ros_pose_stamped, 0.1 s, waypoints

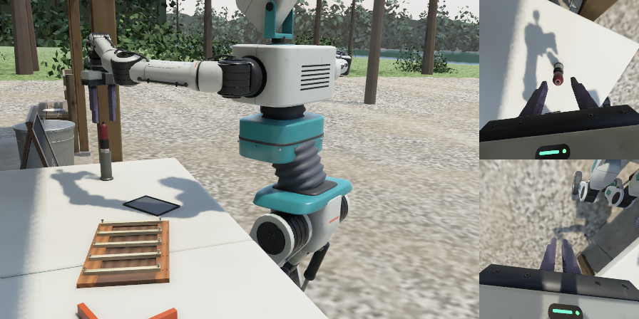R 339 -329 938, 0 0 -100, 0 100 0, 14. L 611 261 981, 0 0 -100, 0 -100 0, 58. Base. Camera -715 1165 1257, 60 -76 -26, -78 -63 2
right_pose: {position: {x: 0.3389, y: -0.3290, z: 0.9380}, orientation: {x: -0.001, y: -1.000, z: -0.002, w: 0.002}}
right_gripper: {position: 0.0139}
left_pose: {position: {x: 0.6111, y: 0.2613, z: 0.9809}, orientation: {x: -1.000, y: 0.002, z: 0.001, w: 0.002}}
left_gripper: {position: 0.0575}
base: {forward: 0.0000, left: 0.0000, turn_left: 0.000}

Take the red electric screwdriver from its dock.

right_pose: {position: {x: 0.3385, y: -0.3292, z: 0.9383}, orientation: {x: -0.001, y: -1.000, z: -0.001, w: 0.002}}
left_pose: {position: {x: 0.6114, y: 0.2638, z: 0.9358}, orientation: {x: -1.000, y: 0.003, z: 0.000, w: -0.001}}
left_gripper: {position: 0.0498}
base: {forward: -0.0009, left: 0.0000, turn_left: 0.000}
